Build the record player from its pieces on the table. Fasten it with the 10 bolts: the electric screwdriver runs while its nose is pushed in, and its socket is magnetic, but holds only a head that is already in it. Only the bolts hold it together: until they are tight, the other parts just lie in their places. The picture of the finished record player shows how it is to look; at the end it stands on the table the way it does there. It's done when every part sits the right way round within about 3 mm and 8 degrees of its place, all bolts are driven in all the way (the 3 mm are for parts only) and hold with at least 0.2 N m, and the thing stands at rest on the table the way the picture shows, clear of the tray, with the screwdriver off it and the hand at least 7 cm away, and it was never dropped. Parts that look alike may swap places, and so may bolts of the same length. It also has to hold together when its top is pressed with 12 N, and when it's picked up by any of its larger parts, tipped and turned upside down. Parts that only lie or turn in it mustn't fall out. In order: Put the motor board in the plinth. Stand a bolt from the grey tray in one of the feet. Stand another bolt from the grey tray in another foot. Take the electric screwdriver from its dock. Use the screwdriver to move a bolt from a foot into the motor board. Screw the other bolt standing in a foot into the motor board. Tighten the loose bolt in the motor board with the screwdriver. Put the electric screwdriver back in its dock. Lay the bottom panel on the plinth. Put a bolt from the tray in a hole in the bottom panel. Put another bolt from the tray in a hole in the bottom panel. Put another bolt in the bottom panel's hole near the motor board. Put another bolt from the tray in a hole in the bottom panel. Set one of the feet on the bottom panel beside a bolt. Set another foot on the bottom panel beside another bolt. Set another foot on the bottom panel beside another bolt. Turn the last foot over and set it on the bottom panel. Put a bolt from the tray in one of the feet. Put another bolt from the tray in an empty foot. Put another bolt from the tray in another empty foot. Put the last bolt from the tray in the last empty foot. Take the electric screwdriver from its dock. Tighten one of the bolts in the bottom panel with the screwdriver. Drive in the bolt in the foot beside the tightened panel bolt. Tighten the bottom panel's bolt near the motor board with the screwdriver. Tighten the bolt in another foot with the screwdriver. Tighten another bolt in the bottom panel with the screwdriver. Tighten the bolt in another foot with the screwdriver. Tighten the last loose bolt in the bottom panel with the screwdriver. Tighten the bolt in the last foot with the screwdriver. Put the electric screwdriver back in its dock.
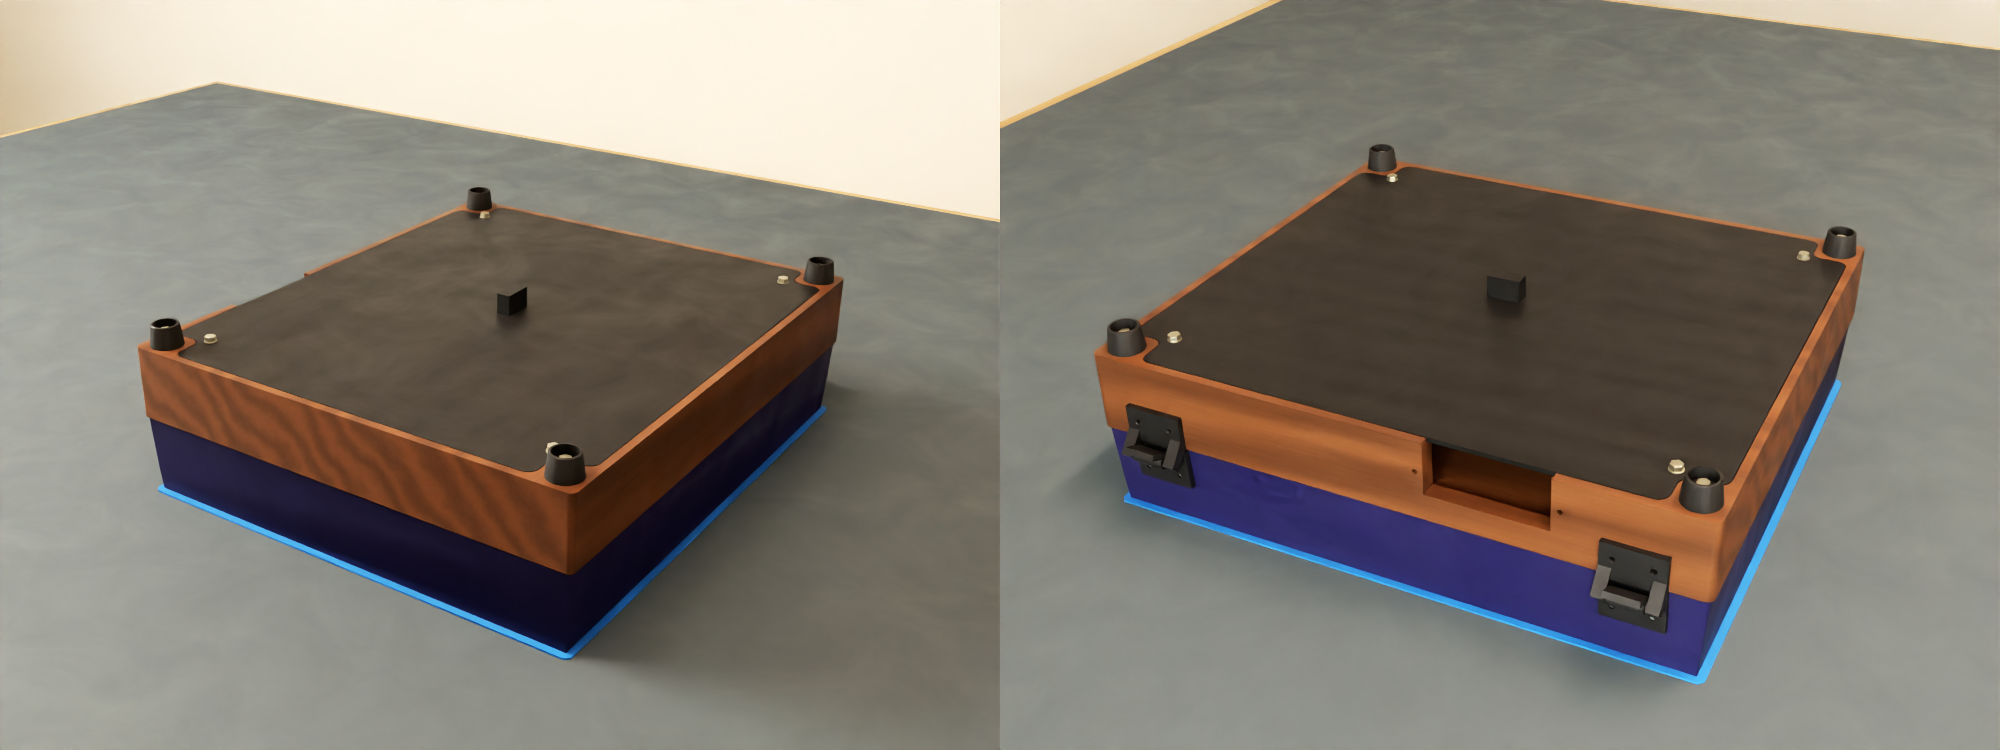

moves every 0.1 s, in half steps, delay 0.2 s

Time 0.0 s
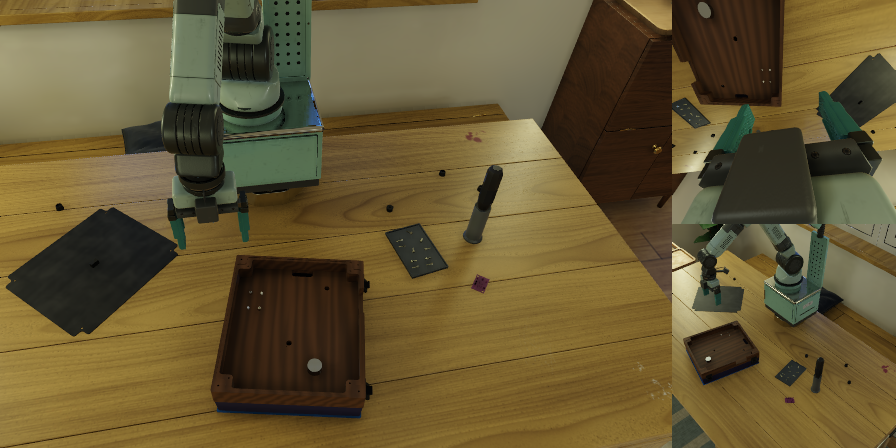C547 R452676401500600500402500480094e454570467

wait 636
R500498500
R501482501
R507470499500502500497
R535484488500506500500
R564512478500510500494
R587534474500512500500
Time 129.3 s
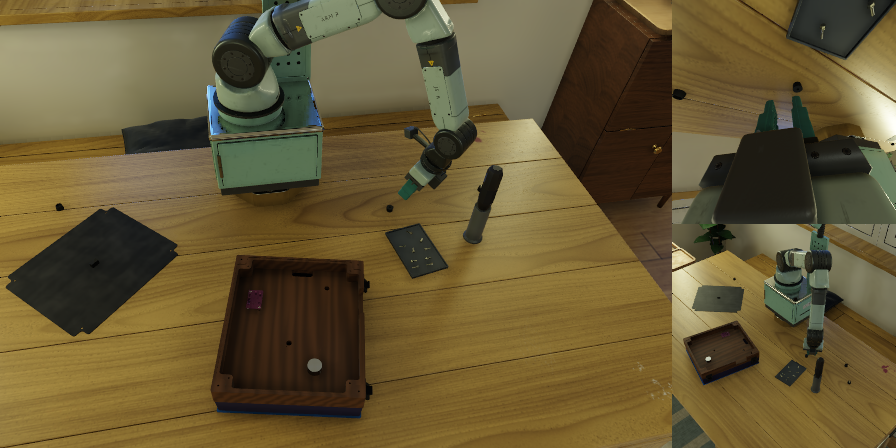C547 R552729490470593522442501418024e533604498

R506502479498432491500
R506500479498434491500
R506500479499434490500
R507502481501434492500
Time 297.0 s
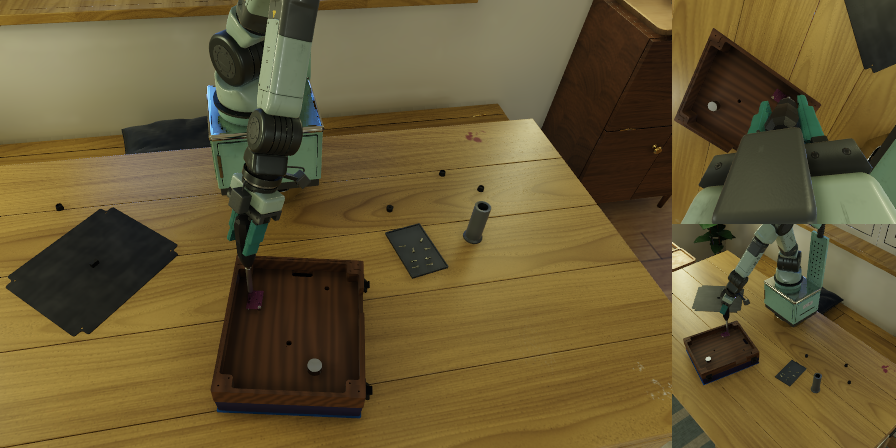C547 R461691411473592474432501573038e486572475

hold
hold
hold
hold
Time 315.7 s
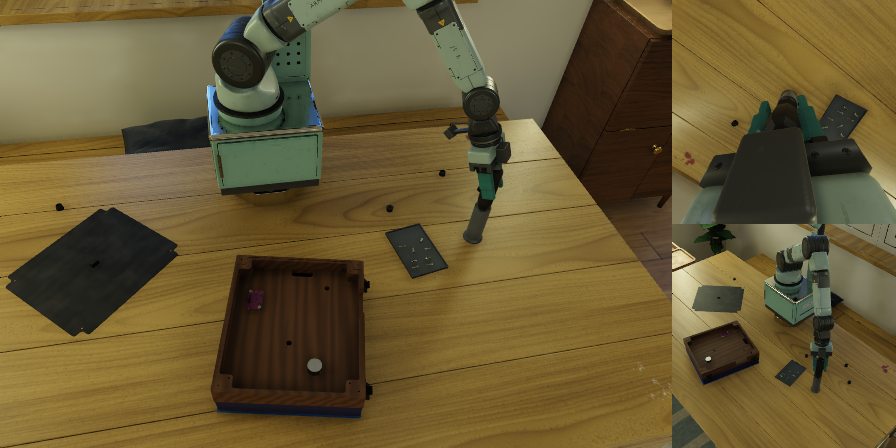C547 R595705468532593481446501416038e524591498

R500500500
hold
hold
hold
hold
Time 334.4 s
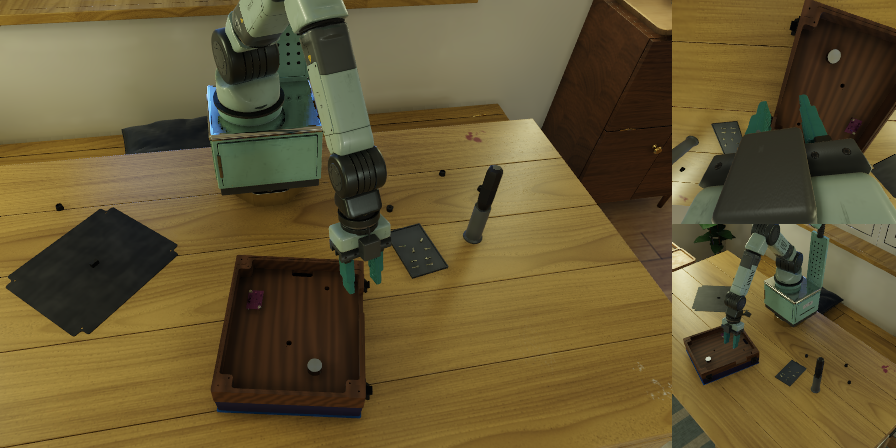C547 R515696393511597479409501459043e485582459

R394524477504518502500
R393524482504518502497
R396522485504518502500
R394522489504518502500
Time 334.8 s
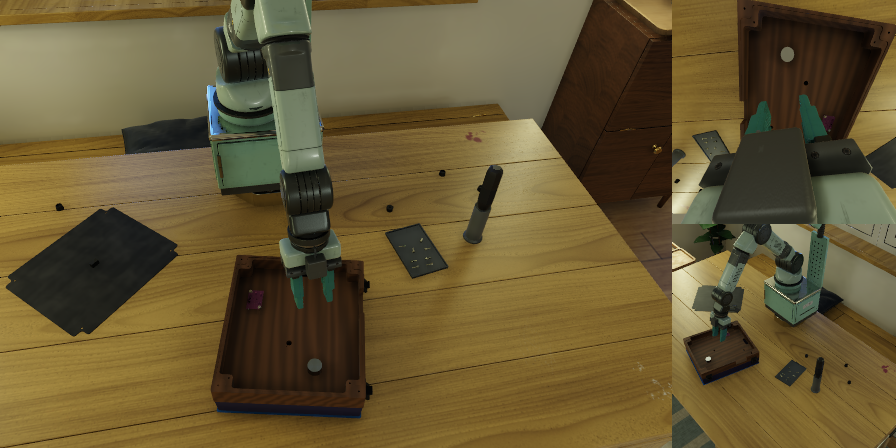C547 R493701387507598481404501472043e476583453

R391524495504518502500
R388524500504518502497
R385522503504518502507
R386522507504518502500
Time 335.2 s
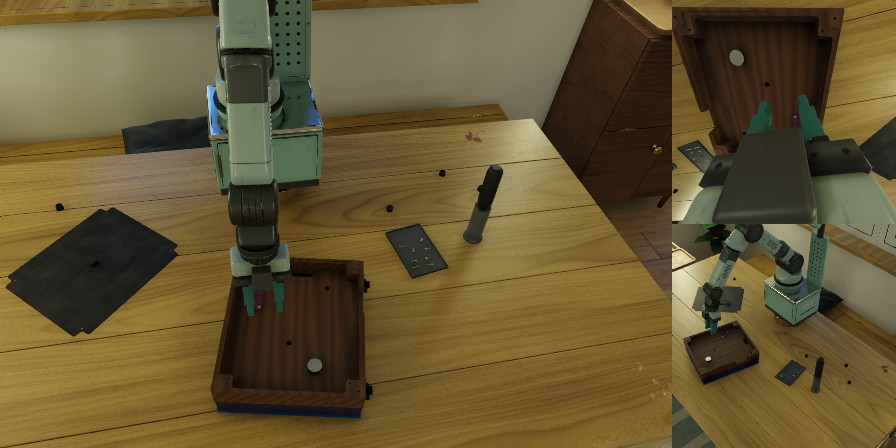C547 R471706386503599483401501485037e466585448

R389522513506518500500
R391524519506520500500
R394524525503520500500
R395522529503518500497
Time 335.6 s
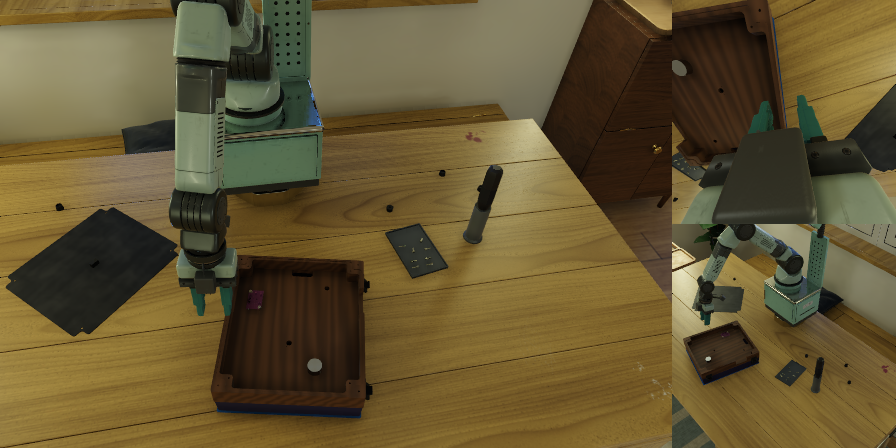C547 R448710388501599486400501497037e454587445

R395520532506518500500
R396522536506520500495
R401524542504520499500
R401526548504520499500
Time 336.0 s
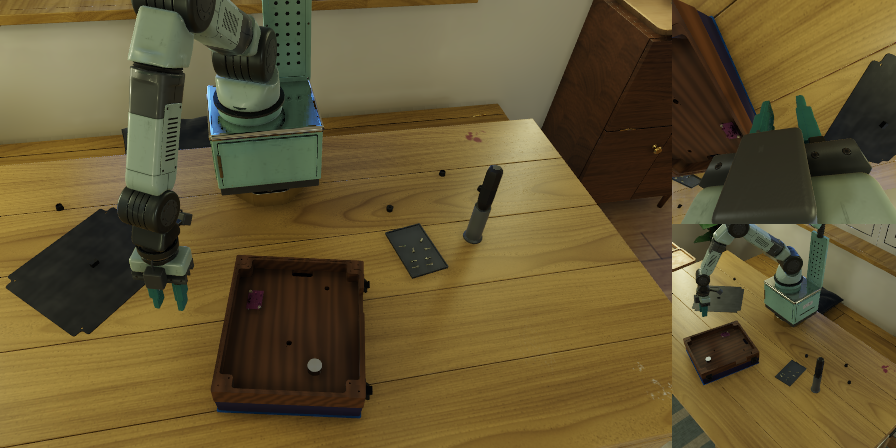C547 R426715394499599489401501511032e442589445

R406524551506518500500
R407522555506518500500
R410520558504520499500
R410524564504520499497
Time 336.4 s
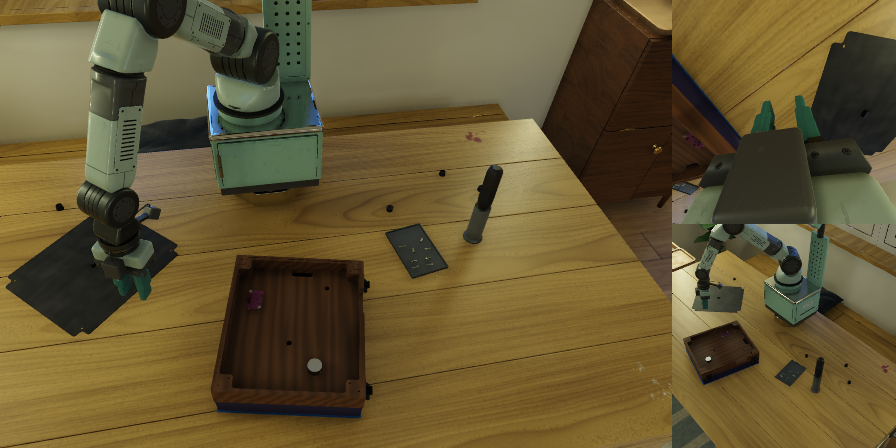C547 R406720404499600493403500524032e429592446

R415526570504520499507
R419524577504520499505
R426522579504520499500
R431524579504520499500
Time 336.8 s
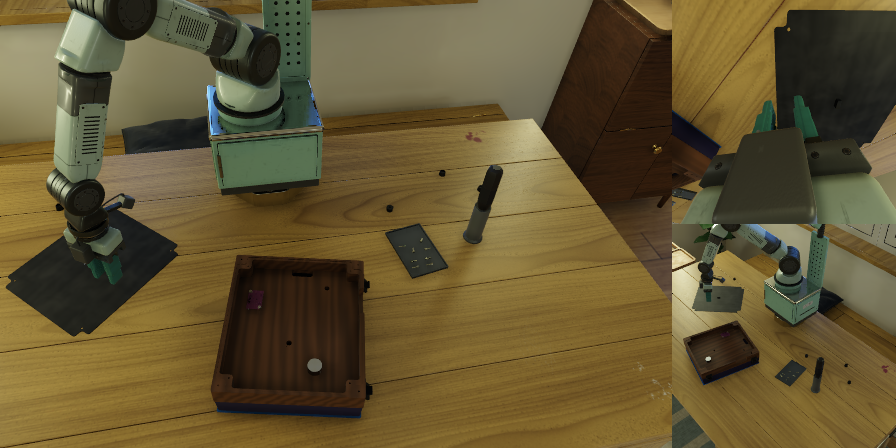C547 R388725418499600496408501538029e416595450

R436524575504518499500
R449530564504516499500
R463540546503510500500
R481546527501506499500
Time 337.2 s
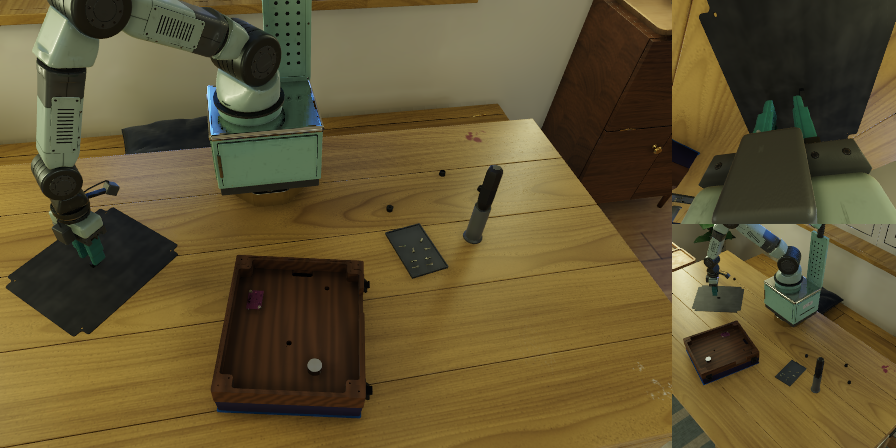C547 R374730434500600499414500550027e404597456

R495540510
R501528501
R501514499
hold
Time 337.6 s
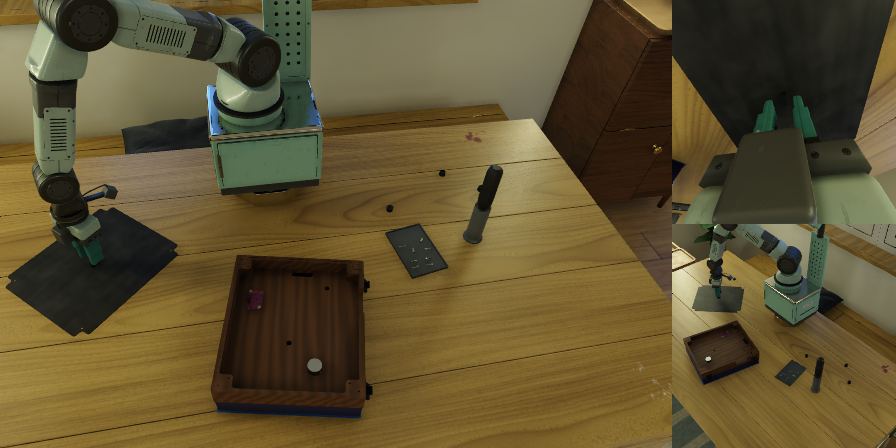C547 R371738439501600500416501554027e397604458

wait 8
R500500500500500500496
R500506500
R499516499500500500493
R497522500
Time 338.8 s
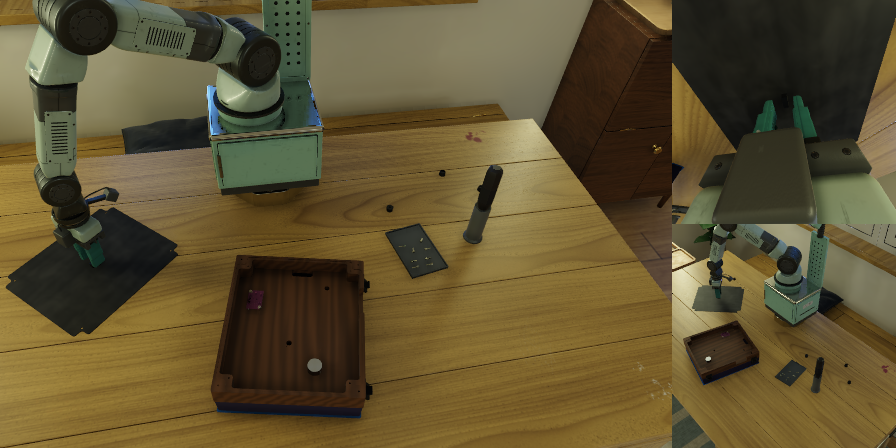C547 R371739439500600500416500554027e397605457

R497522500
R499516501
hold
R499500499
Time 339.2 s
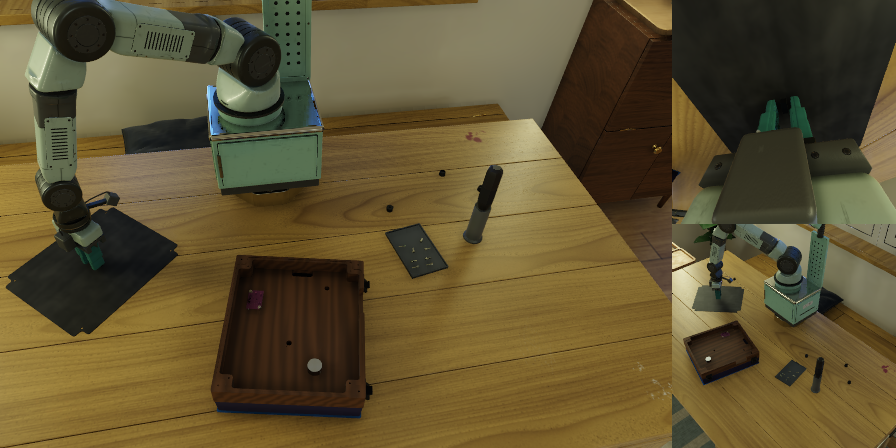C547 R371743439501600500416500554020e395608456

R500500497500500500480
hold
R500500500
hold
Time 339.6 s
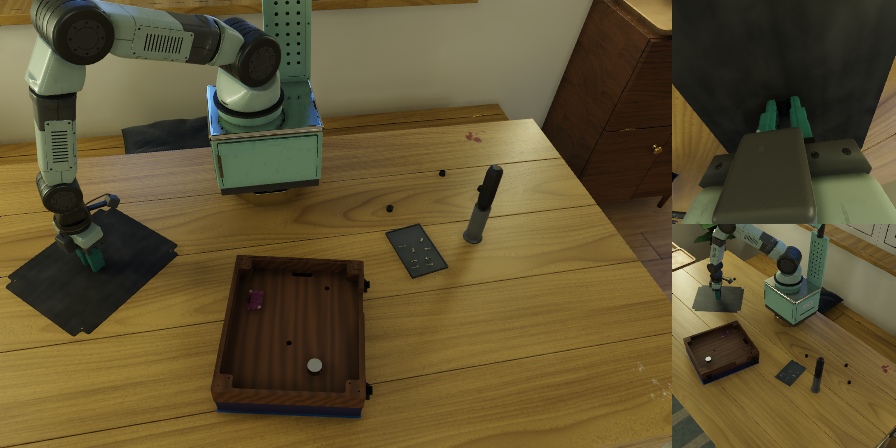C547 R371744438501600500416500554020e395609456

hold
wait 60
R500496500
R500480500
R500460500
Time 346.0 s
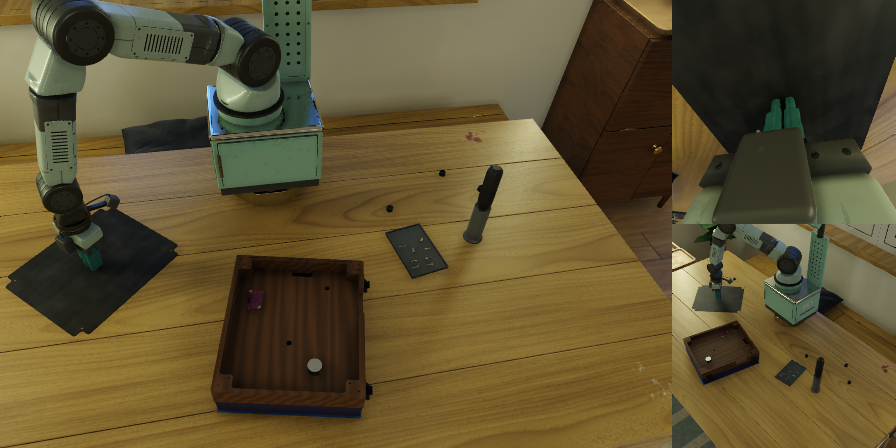C547 R371744438501600500416500554007e395609456

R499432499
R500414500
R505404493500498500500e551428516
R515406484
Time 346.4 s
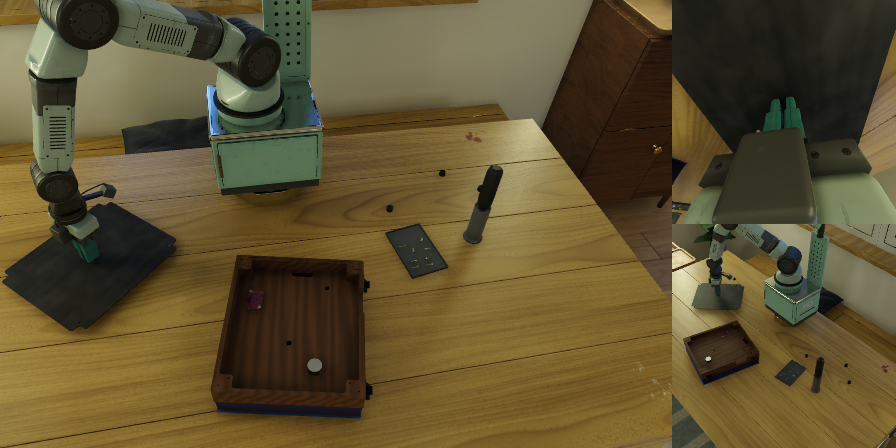C547 R371734438500600500416500554008e398603458

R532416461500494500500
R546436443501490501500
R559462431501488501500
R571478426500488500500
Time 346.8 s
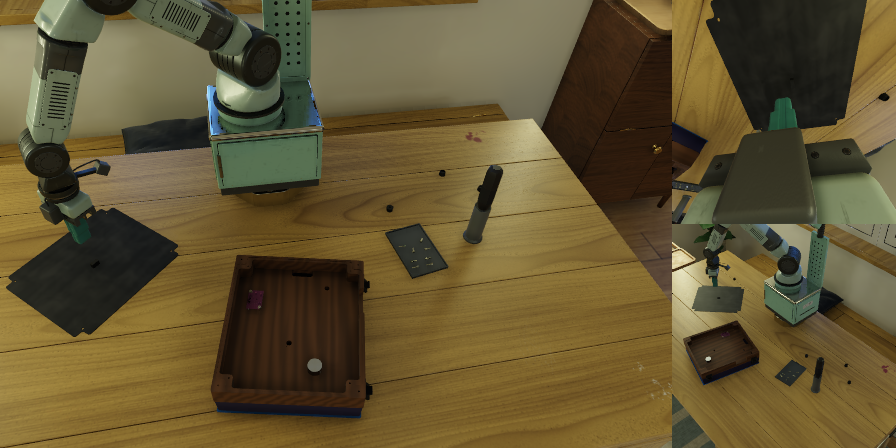C547 R375716433500600499414500551000e409589460

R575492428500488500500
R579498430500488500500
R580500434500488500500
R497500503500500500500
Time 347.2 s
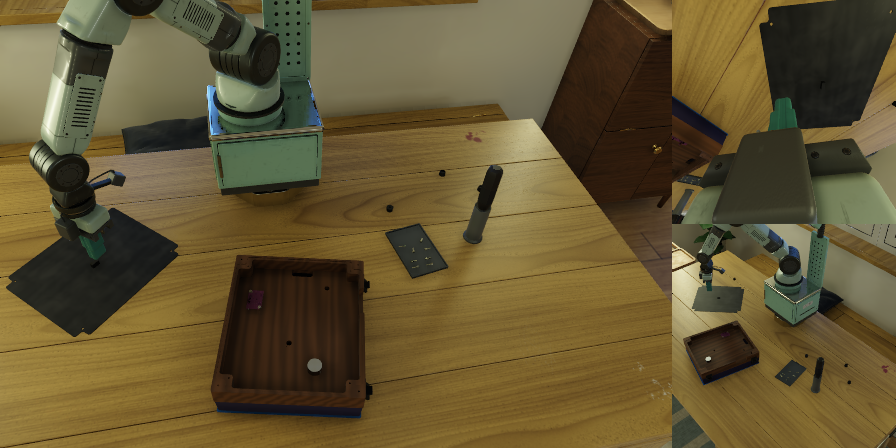C547 R389711418499600500410499543000e421587455

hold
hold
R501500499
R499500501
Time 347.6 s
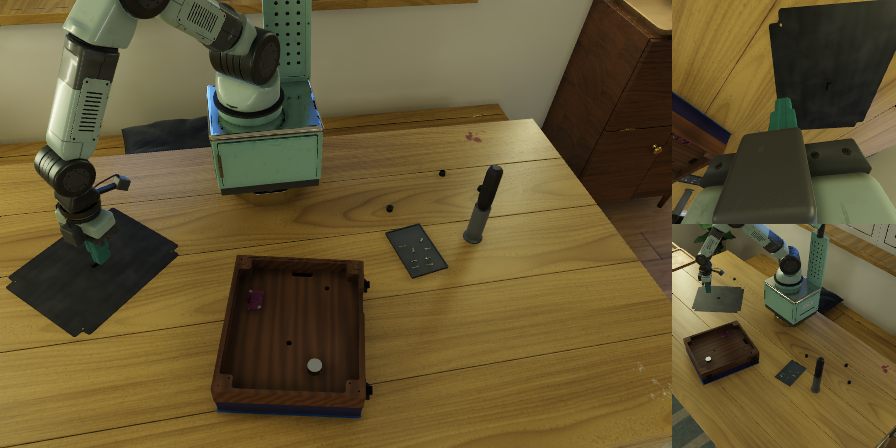C547 R391711417499600500409499542000e423587453

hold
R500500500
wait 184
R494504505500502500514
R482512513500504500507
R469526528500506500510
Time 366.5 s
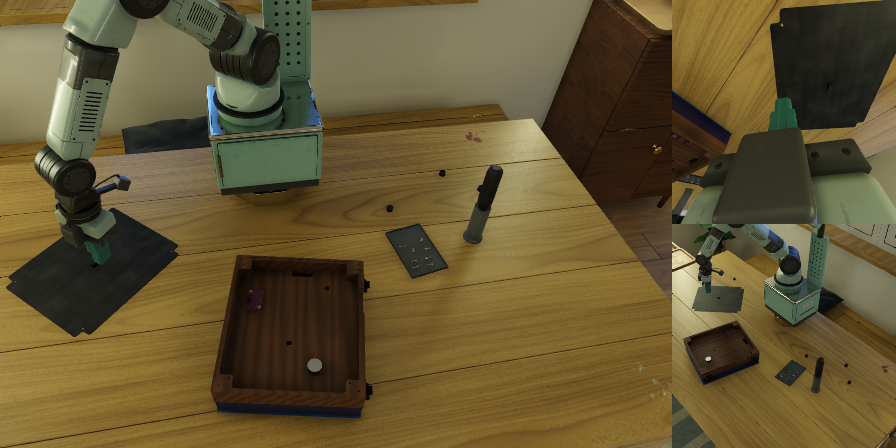C547 R391711417499600500410499543000e423587453

R455540540500506500500
R447550552501508499514
R444554560500510500500
R447554563499510499507
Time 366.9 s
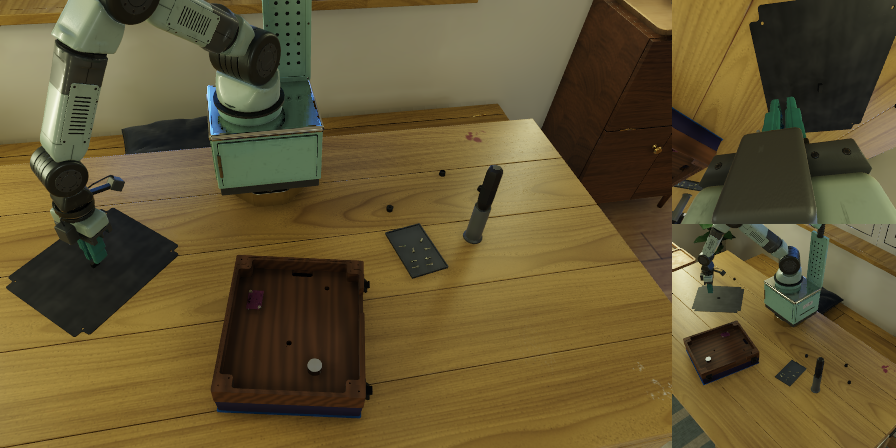C547 R383718423499600500411499546016e418590454

R451554559499510499500
R463552543500508500500
R478556530
R489552515
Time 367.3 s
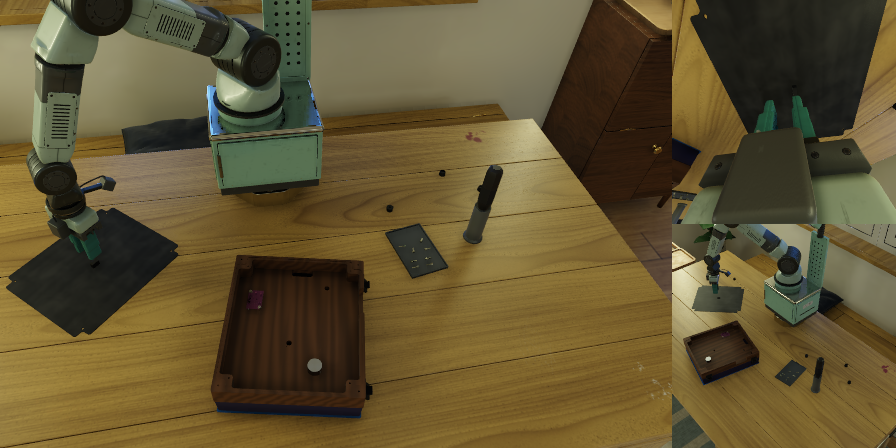C547 R373729435500600500415501553025e405596457

R495544507
R499528501500500500504
hold
R500502500
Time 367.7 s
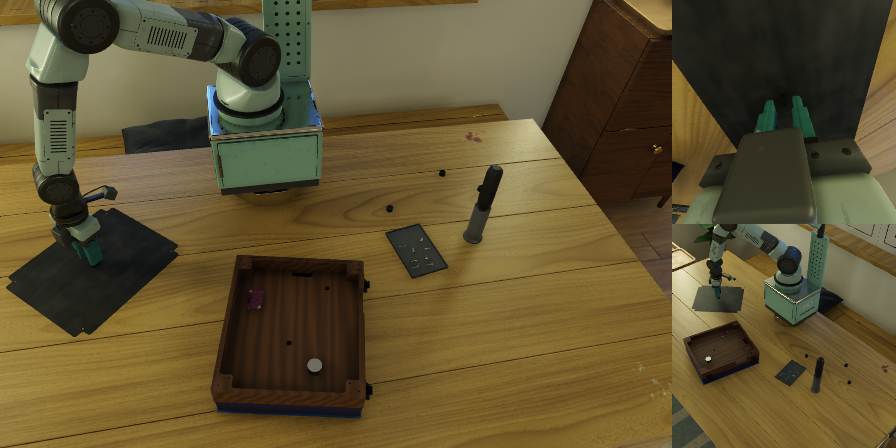C547 R371739438500600500415500553025e398604456

R500500500500500500497
R500500500
hold
hold
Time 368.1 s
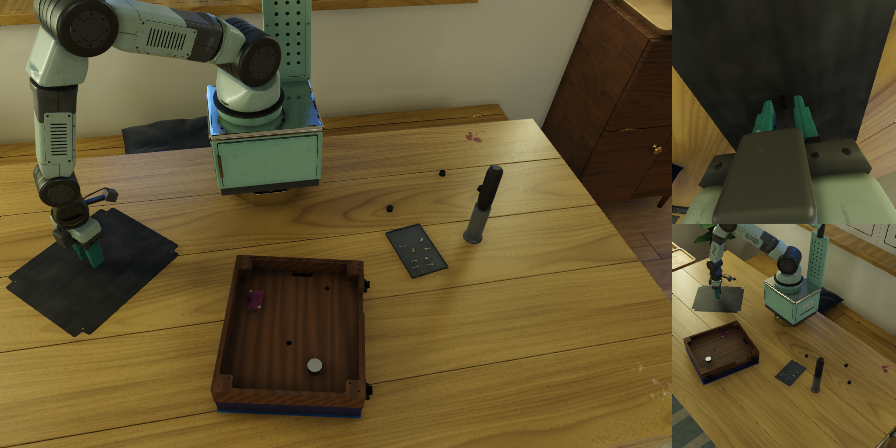C547 R371739439500600500415500553028e397605456

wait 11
R500500500500500500497
R500506500
R500516500500500500494
R500522500
R500522500
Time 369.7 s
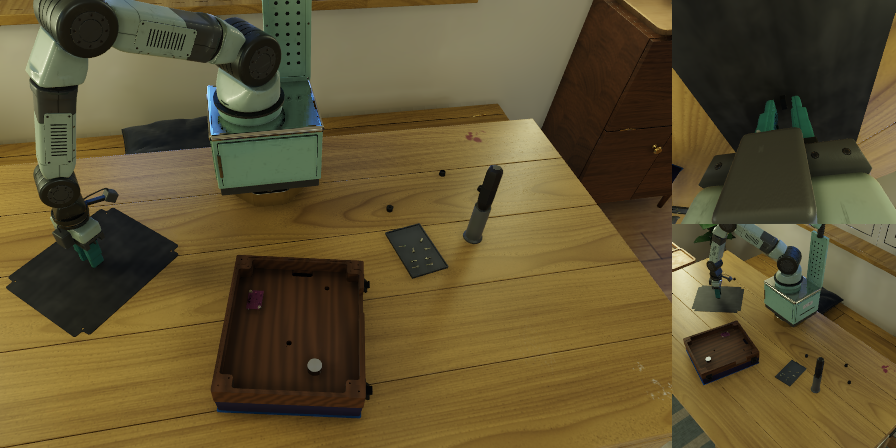C547 R371740438500600500415500553020e397606456

R500516500
hold
hold
R499500501499500501480
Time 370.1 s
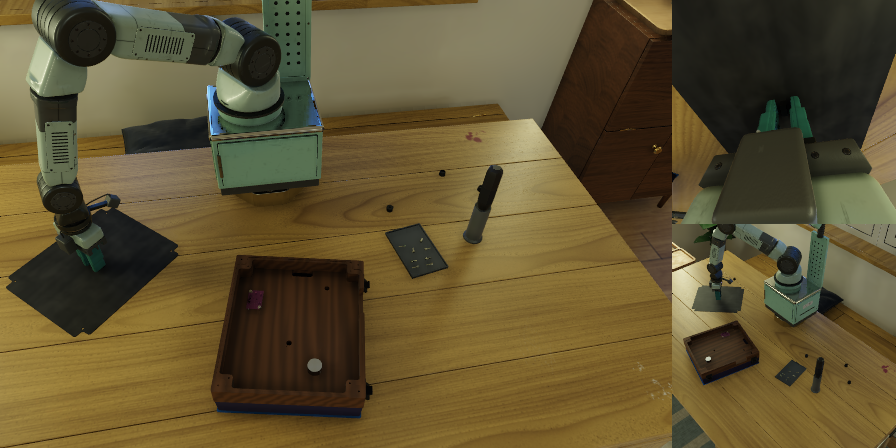C547 R371744438500600500415500553020e396609455

hold
R500500500
hold
hold
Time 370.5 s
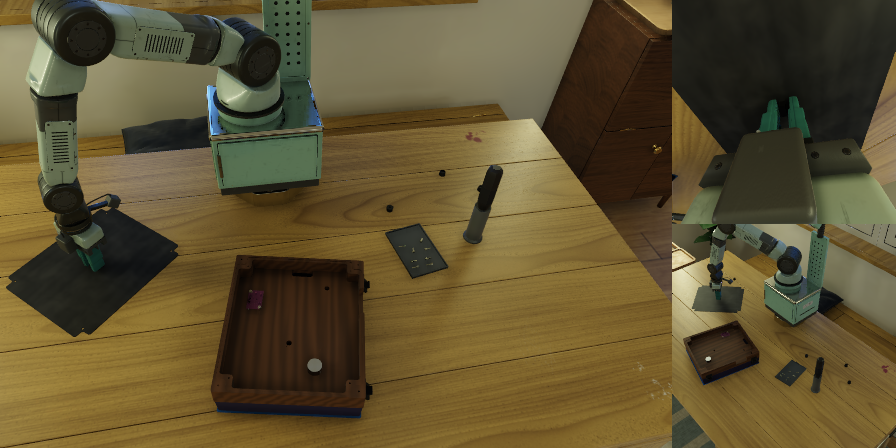C547 R371744439500600500416500553010e395609455

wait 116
R499490501
R500474503
R500450503
R501426501
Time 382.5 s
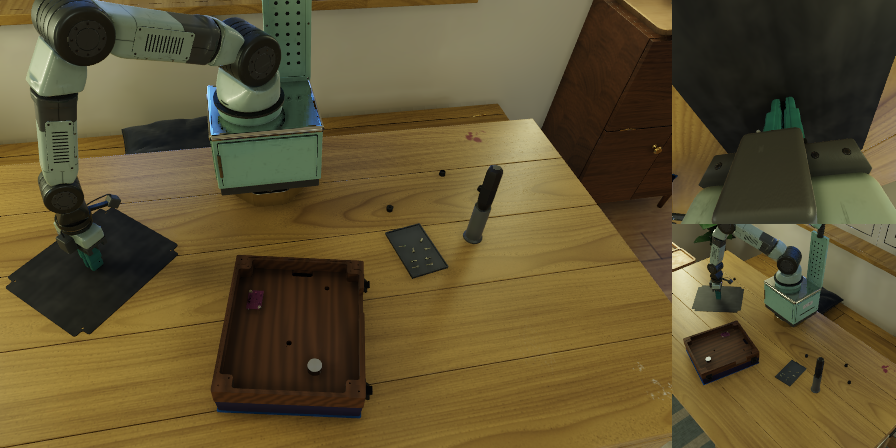C547 R371744439500600500415500553007e396609455

R502408496
R509402486501498499500
R520406471501496499500
R537422454500494500500
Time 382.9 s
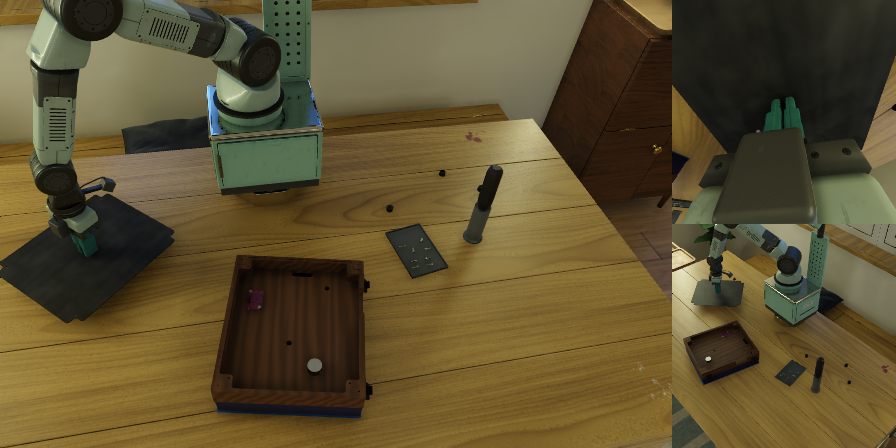C547 R371730439500600499415500553007e401598459

R552444441500490500500
R564466430500488500500
R571484426500488500500
R578494425500488500500
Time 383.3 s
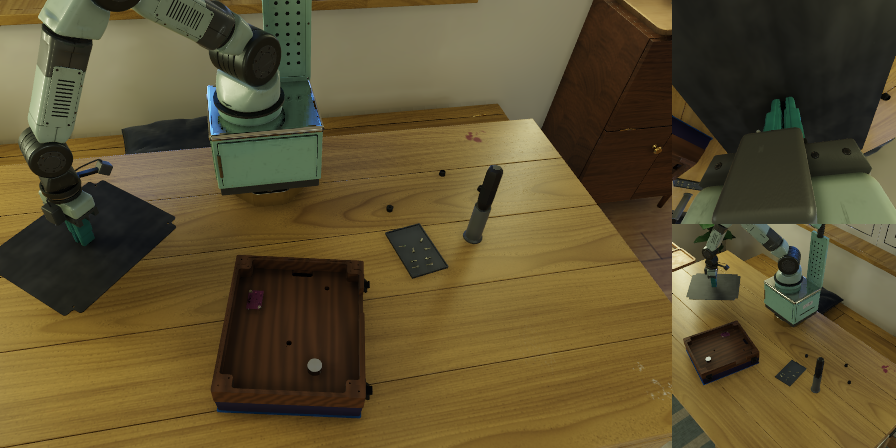C547 R378713430500600500413500550007e413587460

R584498429500486500500
R589500435499486501500
R589500440499488501500
R590498442500488500500
